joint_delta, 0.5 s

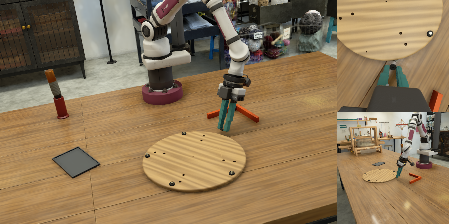R joints -28 46 103 -46 44 109, 394 113 27, 14 -31 -94, -90 -45 1, 15. Camera 1395 -280 634, -88 19 -45, 25 96 -10

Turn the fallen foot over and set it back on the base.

R568520399784543141497
